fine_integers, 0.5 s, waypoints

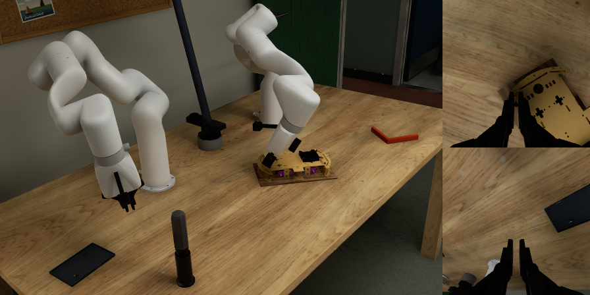R 290 -604 155, -4 20 -98, -49 -86 -15, 10. L 365 -81 86, -46 -15 -88, -31 95 0, 6. Camera 1227 -1187 815, -63 64 -44, 73 68 -6
29012,-60425,15519,-28581,7503,1338,1000,36476,-8093,8557,4183,-26079,1063,612

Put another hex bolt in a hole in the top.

20013,-70941,7433,-27494,12165,3618,1000,36451,-8092,8565,4180,-26072,1058,0
